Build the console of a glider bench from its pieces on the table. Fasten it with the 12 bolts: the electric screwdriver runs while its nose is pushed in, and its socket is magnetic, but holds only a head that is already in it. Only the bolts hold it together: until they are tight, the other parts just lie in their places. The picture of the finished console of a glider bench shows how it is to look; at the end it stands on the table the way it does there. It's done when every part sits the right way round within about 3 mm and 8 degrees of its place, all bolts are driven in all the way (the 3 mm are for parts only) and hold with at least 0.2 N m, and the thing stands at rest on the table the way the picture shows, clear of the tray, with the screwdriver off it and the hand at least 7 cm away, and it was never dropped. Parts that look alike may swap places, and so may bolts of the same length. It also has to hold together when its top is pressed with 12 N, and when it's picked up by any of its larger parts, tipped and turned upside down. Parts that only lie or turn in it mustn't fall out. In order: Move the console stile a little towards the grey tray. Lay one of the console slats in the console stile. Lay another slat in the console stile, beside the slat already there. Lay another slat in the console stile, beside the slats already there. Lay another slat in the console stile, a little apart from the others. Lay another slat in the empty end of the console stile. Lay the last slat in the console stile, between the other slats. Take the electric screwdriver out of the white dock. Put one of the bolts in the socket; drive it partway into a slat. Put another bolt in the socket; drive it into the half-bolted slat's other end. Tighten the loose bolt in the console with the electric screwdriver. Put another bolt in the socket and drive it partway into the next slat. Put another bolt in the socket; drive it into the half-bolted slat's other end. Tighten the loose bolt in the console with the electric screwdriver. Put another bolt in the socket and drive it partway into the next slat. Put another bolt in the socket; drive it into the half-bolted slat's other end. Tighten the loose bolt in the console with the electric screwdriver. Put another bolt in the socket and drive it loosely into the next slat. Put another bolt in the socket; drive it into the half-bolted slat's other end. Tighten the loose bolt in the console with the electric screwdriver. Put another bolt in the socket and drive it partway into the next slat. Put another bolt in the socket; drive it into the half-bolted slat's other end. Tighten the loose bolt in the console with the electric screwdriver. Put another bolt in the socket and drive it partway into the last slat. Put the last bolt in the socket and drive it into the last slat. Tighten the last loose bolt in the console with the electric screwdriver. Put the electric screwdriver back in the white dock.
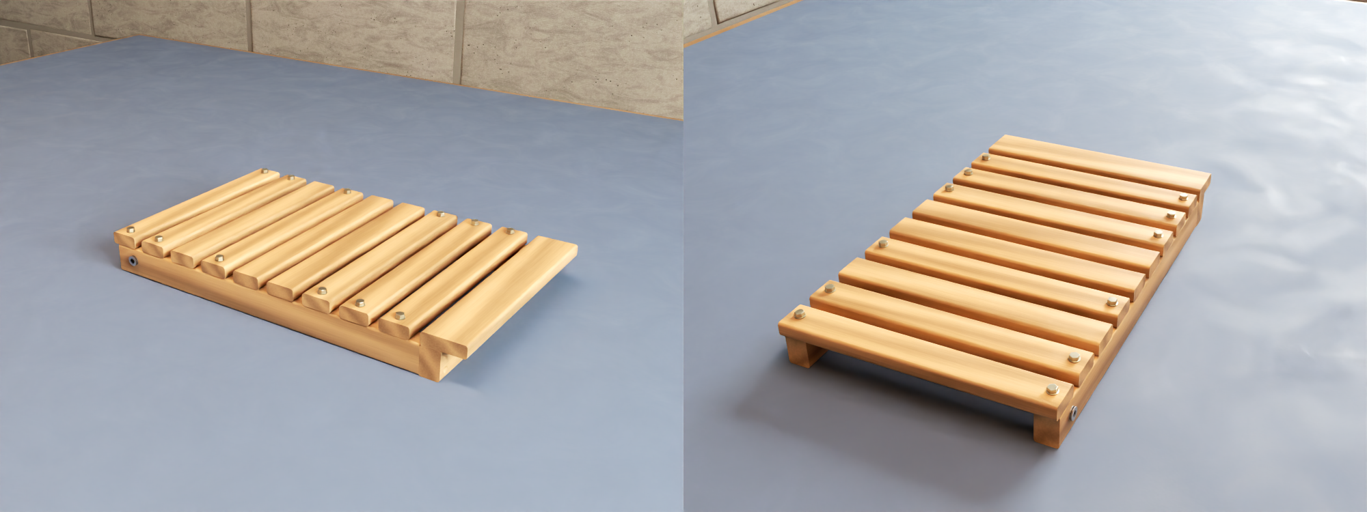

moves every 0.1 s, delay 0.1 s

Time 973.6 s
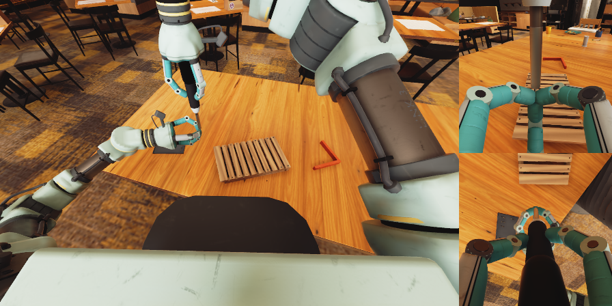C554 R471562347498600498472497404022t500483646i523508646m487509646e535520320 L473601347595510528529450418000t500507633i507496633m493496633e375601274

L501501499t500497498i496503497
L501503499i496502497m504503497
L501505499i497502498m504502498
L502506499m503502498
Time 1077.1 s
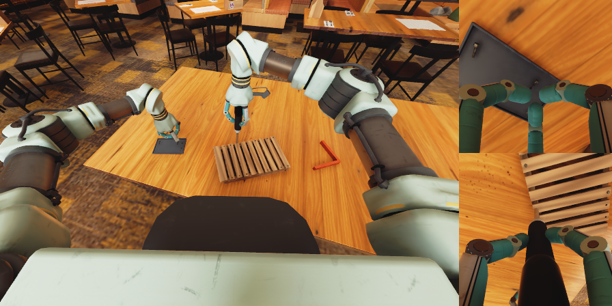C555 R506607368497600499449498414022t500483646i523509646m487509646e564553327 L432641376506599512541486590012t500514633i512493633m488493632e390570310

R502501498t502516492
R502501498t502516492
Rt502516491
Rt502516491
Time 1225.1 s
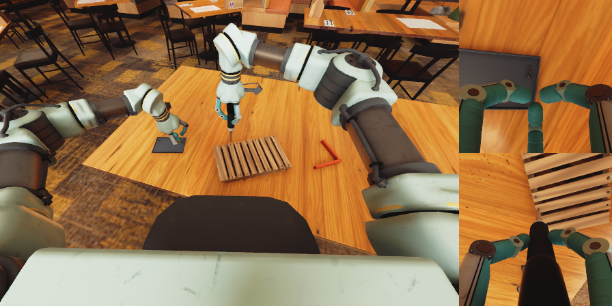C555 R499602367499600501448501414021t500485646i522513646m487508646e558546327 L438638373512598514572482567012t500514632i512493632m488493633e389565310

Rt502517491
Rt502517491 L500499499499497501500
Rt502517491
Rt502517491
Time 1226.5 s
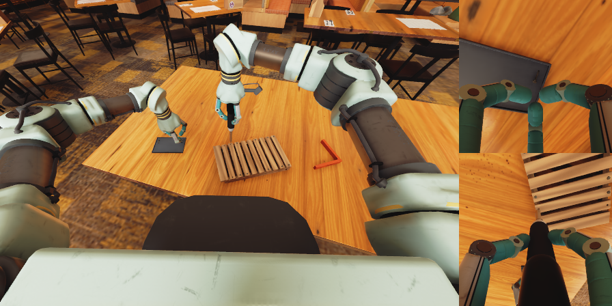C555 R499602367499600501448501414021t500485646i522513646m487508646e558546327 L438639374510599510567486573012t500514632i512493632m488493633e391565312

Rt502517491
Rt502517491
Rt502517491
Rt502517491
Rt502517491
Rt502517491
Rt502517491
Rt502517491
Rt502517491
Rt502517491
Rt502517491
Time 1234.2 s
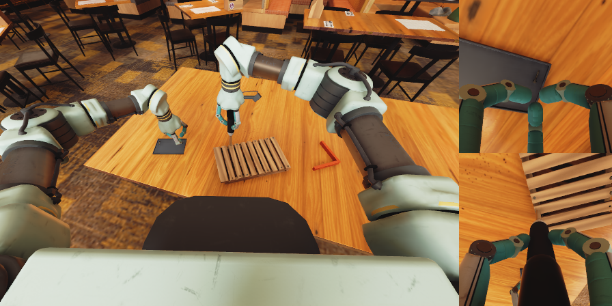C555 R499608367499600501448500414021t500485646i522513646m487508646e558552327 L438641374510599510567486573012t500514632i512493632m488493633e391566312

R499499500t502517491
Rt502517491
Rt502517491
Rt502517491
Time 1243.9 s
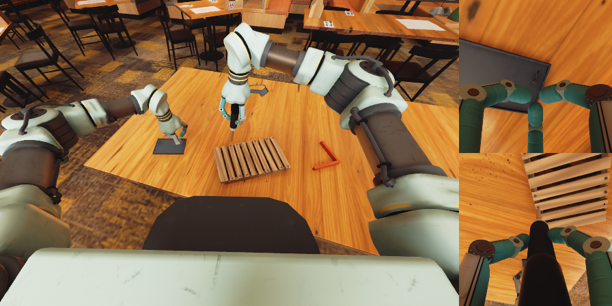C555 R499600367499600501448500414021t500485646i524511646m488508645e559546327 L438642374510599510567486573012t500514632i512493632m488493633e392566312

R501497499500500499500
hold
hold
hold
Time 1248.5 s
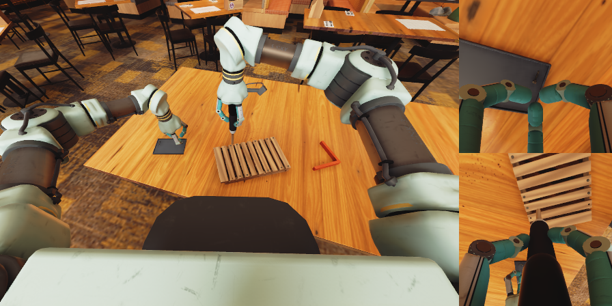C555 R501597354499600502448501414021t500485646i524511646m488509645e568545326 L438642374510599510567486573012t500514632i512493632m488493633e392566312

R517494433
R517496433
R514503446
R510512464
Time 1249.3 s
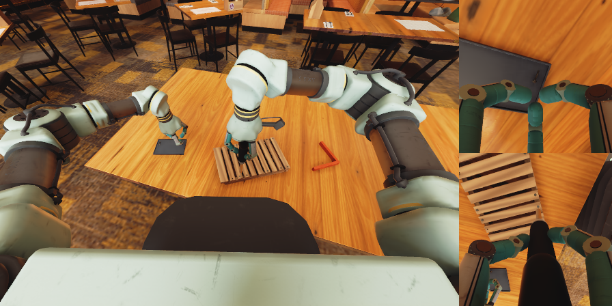C555 R508602326499600501448501414021t500485646i524511646m488509645e577553324 L438643374510599510567486573012t500514632i512493632m488493633e392567312

hold
R501498498500500501500
hold
R501498499
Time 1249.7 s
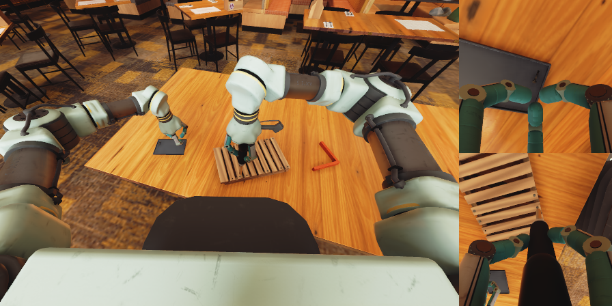C555 R507603326499600501448500414021t500485646i524511646m488509645e577554324 L438643374510599510567486573012t500514632i512493632m488493633e392567312

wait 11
Ri472484484
hold
Rt500519490
hold
hold
hold
hold
hold
Rm523489484
hold
hold
hold
hold
R501499499
R501504500
R502509501
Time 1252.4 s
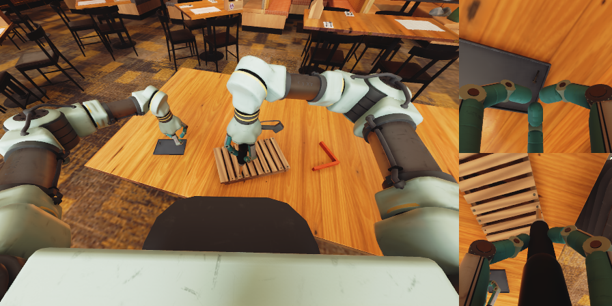C555 R507604326499600501448500414021t500485646i524511646m488509645e577555324 L438643374510599510567486573012t500514632i512493632m488493633e392567312

R502511500
R502510499
R501508498
R500506498
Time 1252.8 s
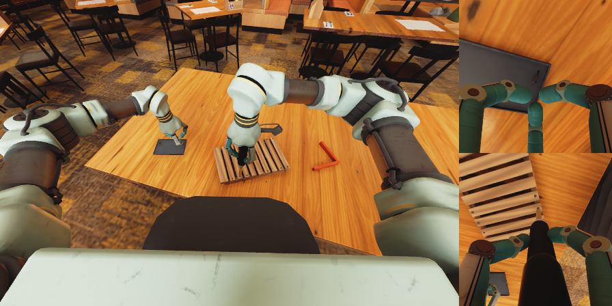C555 R508608326499600501448500414021t500485646i524511646m488509645e578557324 L438643374510599510567486573012t500514632i512493632m488493633e392567312

Ri471484483
hold
hold
hold
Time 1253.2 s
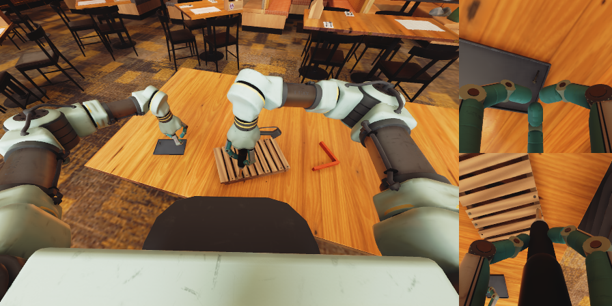C555 R507609326499600501448500414021t500485646i524511646m488509645e578558324 L438643374510599510567486573012t500514632i512493632m488493633e392567312

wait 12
R502499498
hold
R502500498
R501500499
R501501499
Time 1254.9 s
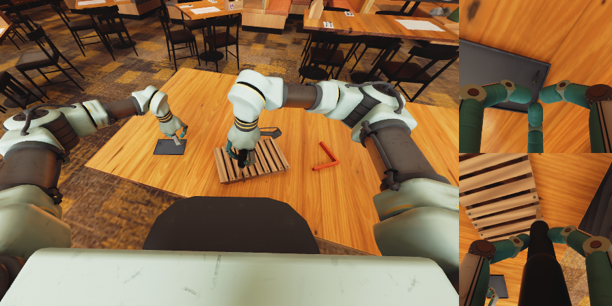C555 R508609326499600501448500414021t500485646i524511646m488509645e578559324 L438643374510599510567486573012t500514632i512493632m488493633e392567312

R501501499
R501502499
R500504499
hold
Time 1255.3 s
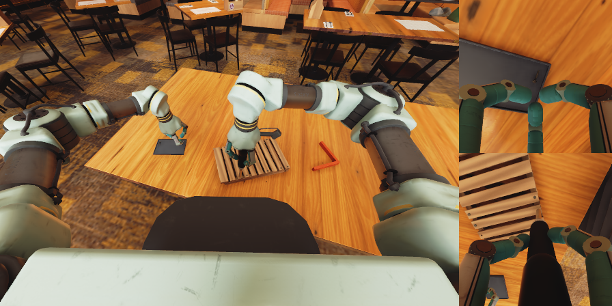C554 R508610326499600501448500414021t500485646i524511646m488509645e578559324 L438643374510599510567486573012t500514632i512493632m488493633e392567313

R500504500
hold
R501503499i471485483
hold
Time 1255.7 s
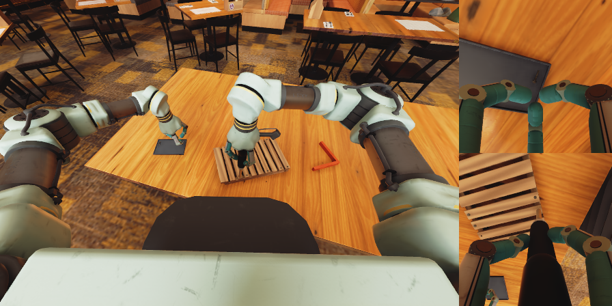C554 R508611327499600501448500414021t500485646i524511646m488509645e578559324 L438643374510599510567486573012t500514632i512493632m488493633e392567313

hold
hold
hold
hold
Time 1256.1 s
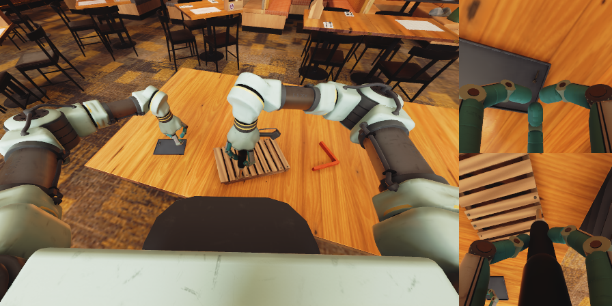C554 R508611327499600501448500414021t500485646i524511646m488509645e578559324 L438643374510599510567486573012t500514632i512493632m488493633e392567313

hold
hold
hold
hold
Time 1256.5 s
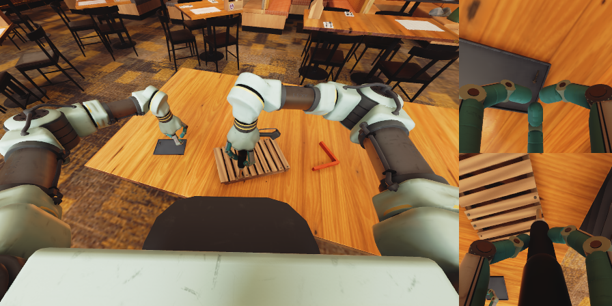C554 R508611327499600501448500414021t500485646i524511646m488509645e578559324 L438643374510599510567486573012t500514632i512493632m488493633e392567313

hold
R501503499
R501507499
R501511500
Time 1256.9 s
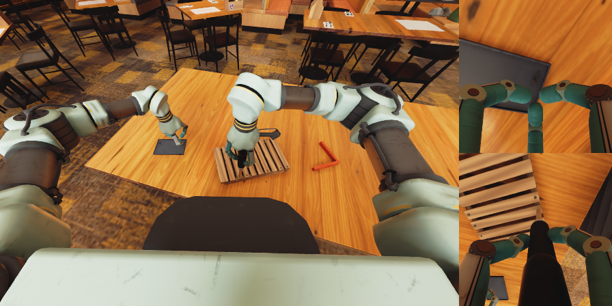C554 R508611327499600501448500414021t500485646i524511646m489509645e578560324 L438643374510599510567486573012t500514632i512493632m488493633e392567313

R501514499
R501517499m522488485
R501521498t500519489i471486485m521485485
R502523498
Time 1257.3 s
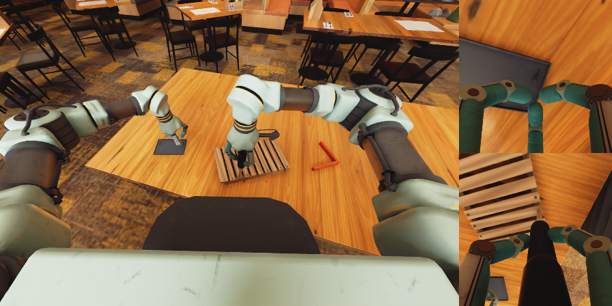C554 R507612328499600502448501414021t500486645i525511646m489509645e578560325 L438643375510599511567486573012t500514632i512493632m488493633e392567314

hold
hold
hold
hold
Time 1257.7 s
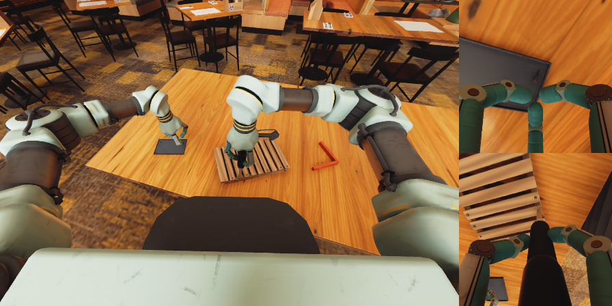C554 R507612328499600501448501414021t500486645i525511646m489509645e578561325 L438643375510599511567486573012t500514632i512493632m488493633e392568314

hold
hold
hold
hold
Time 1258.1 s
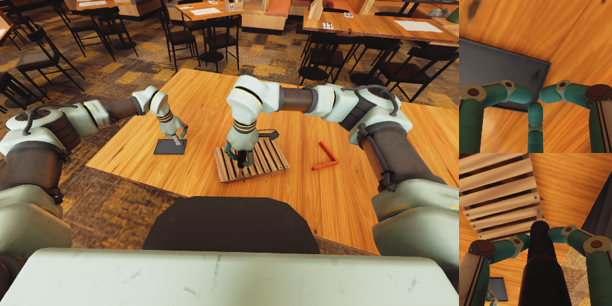C554 R507612328499600501448501414021t500486645i525511646m489509645e578561325 L438643375510599511567486573012t500514632i512493632m488493633e392567314

hold
hold
hold
hold
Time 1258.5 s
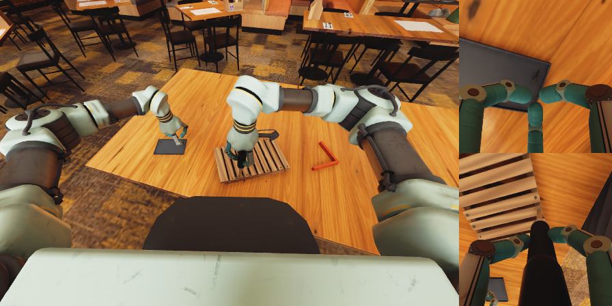C554 R507613328499600501448501414021t500486645i525511646m489509645e578561325 L438643375510599511567486573012t500514632i512493632m488493633e392567314

hold
hold
hold
Rm520484485
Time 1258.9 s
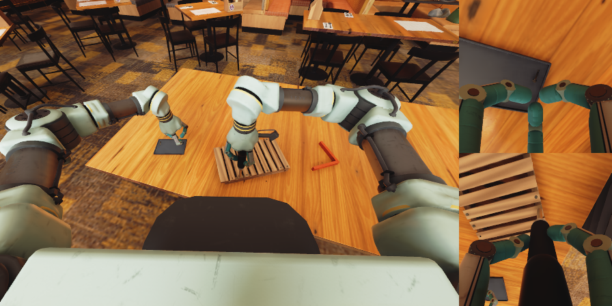C554 R507613328498600501449500414021t500486645i527509646m490510644e578561325 L438643375510599511567486573012t500514632i512493632m488493633e392567314

hold
hold
hold
hold
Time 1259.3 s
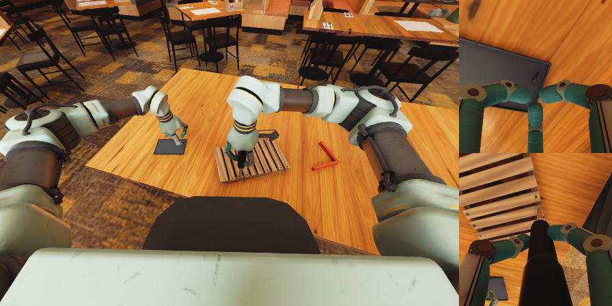C554 R507613328498600501449500414022t500485645i527509646m490510644e578561325 L438643375510599511567486573012t500514632i512493632m488493633e392567314

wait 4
Rt500513493i477491491m514489490
Rt500504498i493497498m504497497
Rt500499500i501500500m499500500
Rt500498500i501501500m498501500
Rt500497500i502502500m497501500
Rt500495500i503503500m496502500
Rt500487500i506508500m488505501
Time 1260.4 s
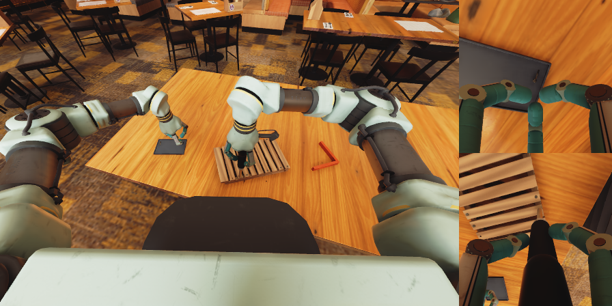C554 R507613328498600501448500414029t500482645i530511646m487512645e578561325 L438643375510599511567486573012t500514632i512493632m488493633e392567314

Rt500488501i503507501m489504502
Rt500492501i499504501m491502502
R503520498i495500500
R503520497499500499500i494498500
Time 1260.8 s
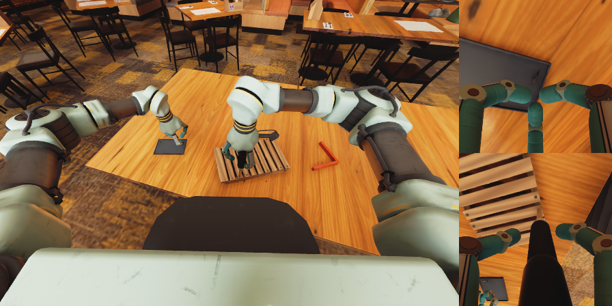C554 R507613328498600501448500414047t500470646i532517647m476515646e578561325 L438643375510599511567486573012t500514632i512493632m488493633e392567314

R504520496497500498500i495498500m498500500
R504520494495500497500m499500500
hold
R504519495t500505500i496498500m504497500
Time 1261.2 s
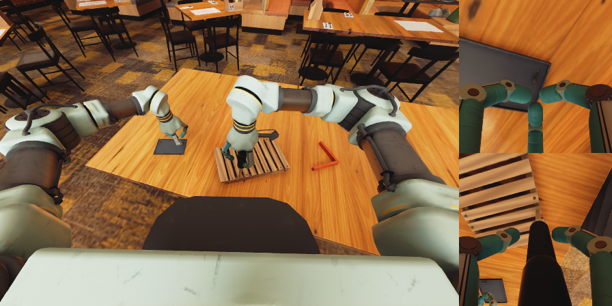C554 R508613327500600498448499414044t500470647i527515647m474515647e577561325 L438643375510599511567486573012t500514632i512493632m488493633e392567314

Ri495498500
Rt500505500i495498500m505497500
Rt500505500i495497500m505497500
Rt500505500i498499500m505498500
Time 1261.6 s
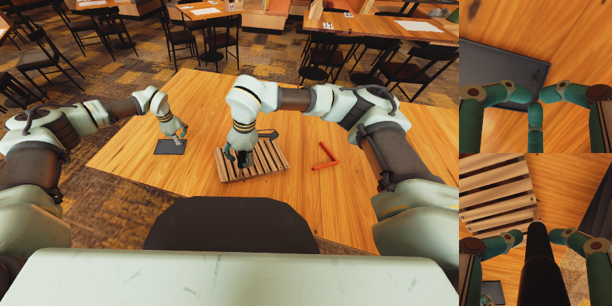C554 R508613327501600498448498414033t500476647i522513647m479512647e577561325 L438643375510599511567486573012t500514632i512493632m488493633e392567314

Rt500505500i500500499m505497500
Rt500505500i500500499m505497500
Rt500505500m505497500
Rt500499500m505497500
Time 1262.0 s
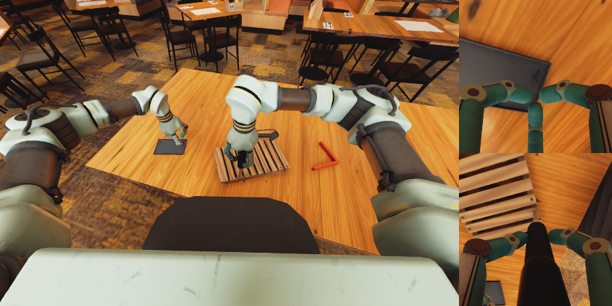C554 R508613327501600498448499414026t500481647i523513647m484509647e577561325 L438643375510599511567486573012t500514632i512493632m488493633e392567314

Rt500506497i493496497m507496496
Rt500514493i483490492m517490489
Rt500521489i474485486m525486482
Rt500521488i474485484m526485481
Rt500521489i474485485m525486482
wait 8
R504516496
R504508495500501500500
R505501494502501501500
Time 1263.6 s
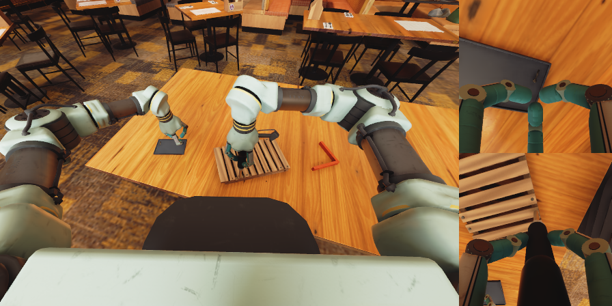C554 R508613326500600499448499414022t500482646i520513646m486507646e577560325 L438643375510599510567486573012t500514632i512493632m488493633e392567313

R505498494
R508497495501500504500
R515499496500500509500
R523501497499500515500
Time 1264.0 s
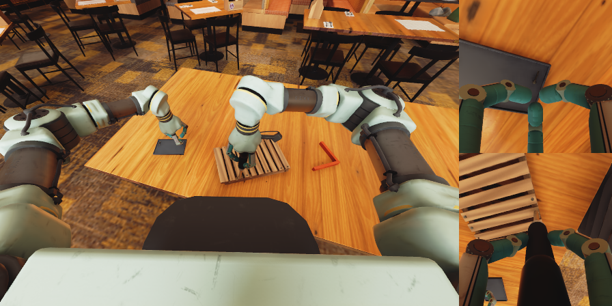C555 R510612325493600501448497414022t500483646i521513646m486507646e582561322 L438643374510599510567486573012t500514632i512493632m488493633e392567312

R528503498498500520500
R531505498498500523500
R533508498498500524500
R532509498499500522500
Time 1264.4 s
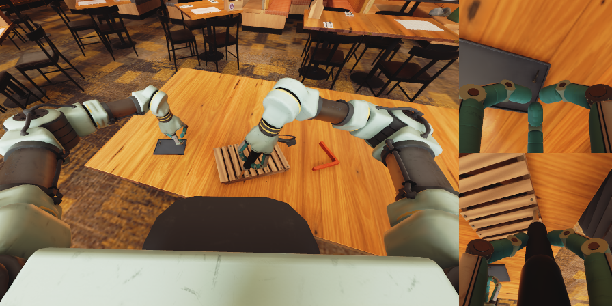C555 R518613325471596500451485414022t500482646i520512646m486507646e601572311 L438643374509599510567486573012t500514632i512493632m488493633e392567312

R526506498499500518500
R519501498499500511500
R511490498499500503500m526487482
R502480499500500495500
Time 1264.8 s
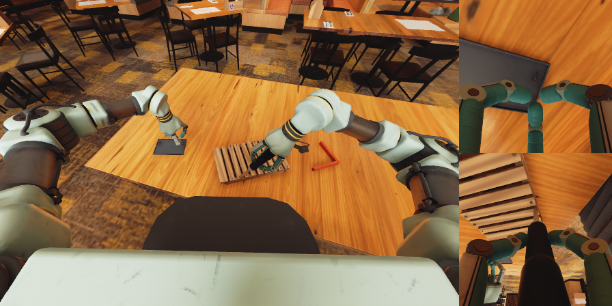C554 R524614325456590499454476415022t500482646i521513646m486507646e613578300 L437642374509599510567486573012t500514632i512493632m488493633e391567313

R490472498500500486500
R479470497500500480500i474485484
R470472498500500477500
R466476499501500476500
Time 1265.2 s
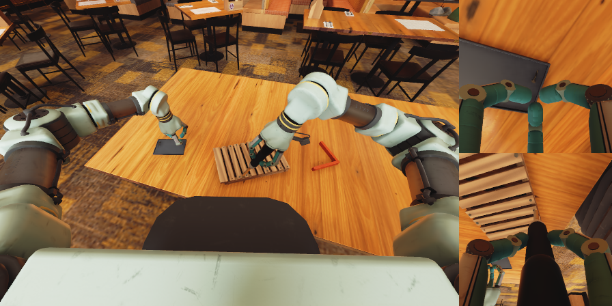C555 R520605325473596499450485415022t500483646i521513646m486507646e602566312 L437643374509599510567486573012t500514632i512493632m488493633e391567312

R463482499501500475500
R466486499501500478500
R477491499501500485500
hold
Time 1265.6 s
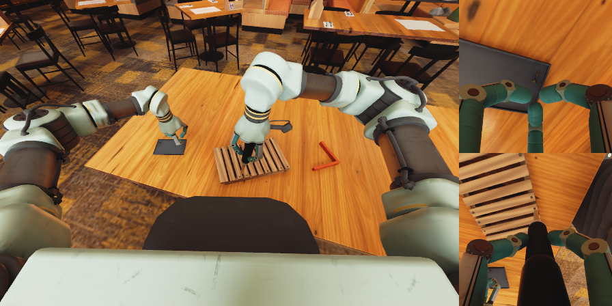C555 R509601325499600500448500414022t500483646i521513646m486507646e580552323 L438643374510599510567486573012t500514632i512493632m488493633e392567312

hold
hold
hold
hold
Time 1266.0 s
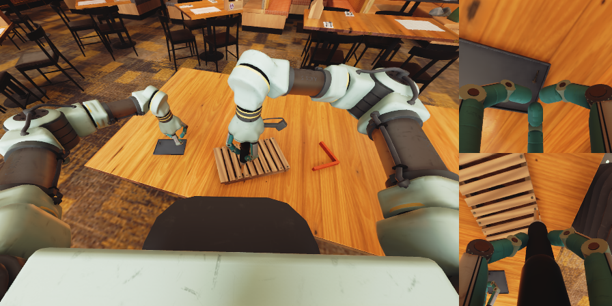C555 R509601325500600500448500415022t500483646i521513646m486507646e578551324 L438643374509599510567486573012t500514632i512493632m488493633e391567312

Ri474484484
hold
hold
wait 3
Rm525488483
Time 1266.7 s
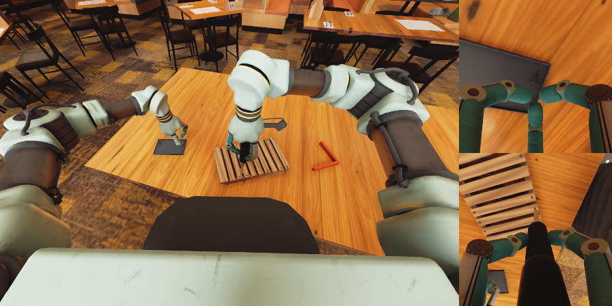C555 R509601325500600500448500414022t500483646i521513646m486507646e578551324 L438643374510599510567486573012t500514632i512493632m488493633e392567312

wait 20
Ri474484483
hold
hold
hold
hold
hold
hold
hold
hold
hold
hold
Rm525489483
hold
hold
Rm525488483
hold
hold
hold
hold
hold
hold
hold
hold
hold
hold
hold
hold
hold
hold
hold
hold
hold
hold
Ri473485483
hold
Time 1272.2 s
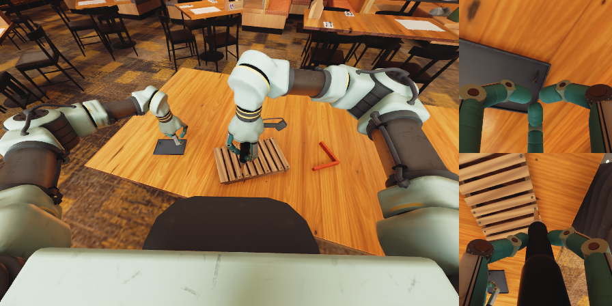C555 R509601325500600500448500414022t500483646i521513646m486507646e578552324 L438643374510599510567486573012t500514632i512493632m488493633e392567312

hold
hold
hold
hold
hold
hold
hold
Rm525489484
hold
Ri473484483
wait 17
L501499499
L502507500500503500500
L503516502500507500500
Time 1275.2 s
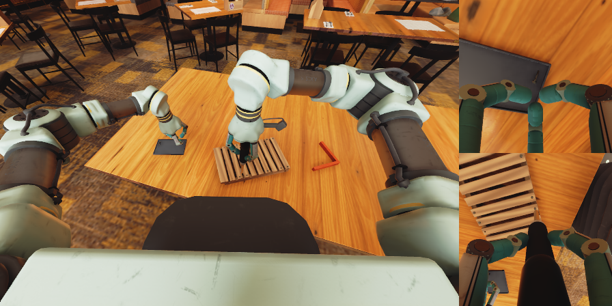C555 R509601325500600500448500414022t500483646i521513646m486507646e578552324 L438643374510599510567486573012t500514632i512493632m488493633e392567312

L503523502500508500500
Ri473484482 L501523501
L500519499
L499513498
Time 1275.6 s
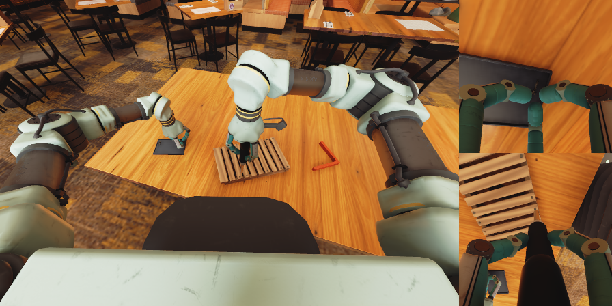C555 R509601325500600500448500414022t500483646i521513646m486507646e578552324 L438651375510599509572486568012t500514632i512493632m488493633e394572313

L500509498
L500506498
L501504499
Lt500501501
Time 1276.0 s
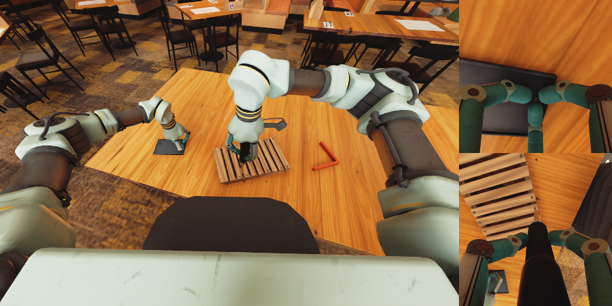C554 R509601325500600500448500414022t500483646i521513646m486507646e578552324 L438653375511599510572486568011t500513631i512493632m488493632e395573313

hold
L500503498t500501502
Lt500497502i496502501m504502501
hold
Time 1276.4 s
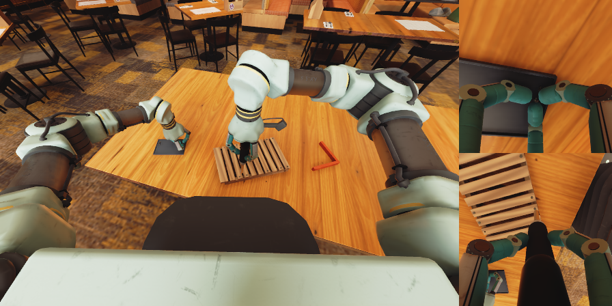C554 R509601325500600500448500414022t500483646i521513646m486507646e578552324 L438653376511599510572485568007t500511631i510494632m490494632e395573313

Lt500497501i496502500m504502500
Lt500498502i496503500m499500500
Lt500498502i496503500
Lt500498502
Lt500502502i499501499m502501499
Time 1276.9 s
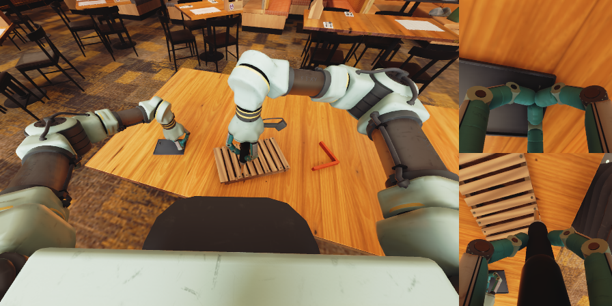C554 R509601325500600500448500414022t500483646i521513646m486507646e578552324 L438653376511599510572485568002t500507631i506496634m490494633e395573313

Lt500501500i496503496m506503497
R500498499 Lt500499499i493505494m508505495
Lt500497499i493505494
Rt501520489 L500500498m507504495
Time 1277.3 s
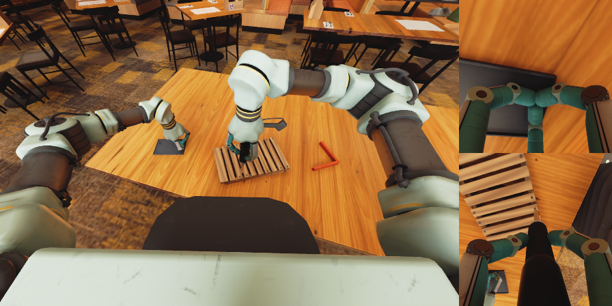C554 R509601325500600500448500414022t500483646i521513646m486507646e578552324 L438653375511599510572486568001t500508630i506496632m491495632e395573313

Rt501520489 L500492499
Rt501520489 L500483499
Rt501520489 L500477500i493504495
Rt501520489 L501477499
Rt501520489m525490484 L501484499
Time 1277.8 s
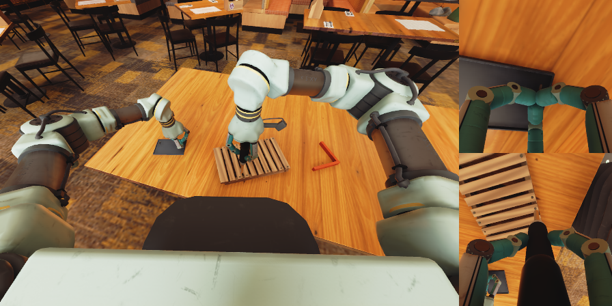C555 R509601325500600500448500414022t500483646i521513646m486507646e578552324 L438648375510599510572486568001t500508631i506497633m491495632e394570313

Rt501520489
Rt501520489
Rt501520489
Rt501520489
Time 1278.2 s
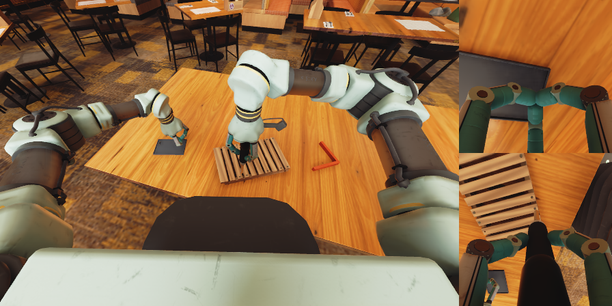C555 R509601325500600500448500414022t500483646i521513646m486508646e578552324 L438646375510599510572486568000t500508631i506497633m492495632e393569313

Rt501520489m525489484 Lm506504496
Rt501520489
Rt501520489 Lt500496498
Rt501520489
